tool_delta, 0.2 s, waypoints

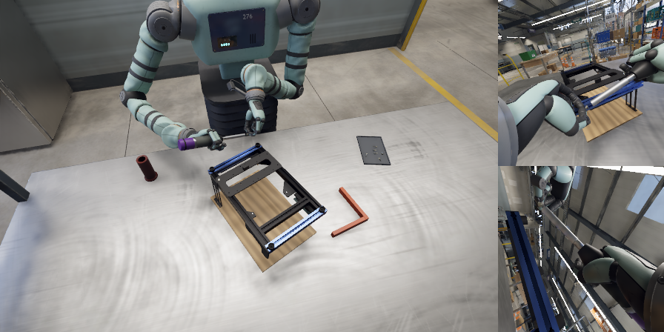R -104 551 508, 60 25 -76, 51 -85 12, 0, tips 31 55 86, 16 28 62, 5 27 62. L -21 586 614, -37 82 -44, -56 18 81, 0, tips 15 -35 89, 16 -46 91, 6 -37 56. Base. Camera 744, -3 77 64, 100 4 0

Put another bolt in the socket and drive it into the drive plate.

R499500500501500500500t497507496i502509481m500512485 L500500500t500498500i500502499m500500499 B500500500
